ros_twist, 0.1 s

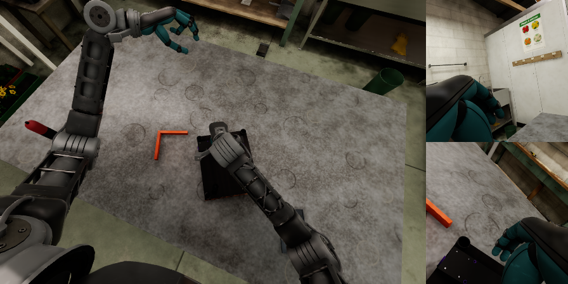R 455 116 87, 2 0 -100, 86 51 2, 53, tips 15 13 124, 24 80 125, 6 80 125, -10 40 66. L 610 270 353, 14 -70 -70, -72 41 -56, 32, tips 15 -23 124, 24 -70 125, 7 -71 125, -10 -40 66. Base. Camera 211 22 739, 33 14 -93, 40 -92 0

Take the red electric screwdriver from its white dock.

right_twist: {linear: {x: 0.000, y: 0.000, z: 0.130}, angular: {x: 0.00, y: 0.00, z: 0.00}}
right_gripper: {position: 0.053}
right_thumb: {thumb_x: 0.000, thumb_y: 0.000, thumb_z: 0.000}
right_index: {index_x: 0.000, index_y: 0.000, index_z: 0.000}
right_middle: {middle_x: 0.000, middle_y: 0.000, middle_z: 0.000}
right_ring: {ring_x: 0.000, ring_y: 0.000, ring_z: 0.000}
left_twist: {linear: {x: 0.000, y: 0.000, z: 0.000}, angular: {x: 0.00, y: 0.00, z: 0.00}}
left_gripper: {position: 0.032}
left_thumb: {thumb_x: 0.000, thumb_y: 0.000, thumb_z: 0.000}
left_index: {index_x: 0.000, index_y: 0.000, index_z: 0.000}
left_middle: {middle_x: 0.000, middle_y: 0.000, middle_z: 0.000}
left_ring: {ring_x: 0.000, ring_y: 0.000, ring_z: 0.000}
cmd_vel: {linear: {x: 0.000, y: 0.000}, angular: {z: 0.00}}
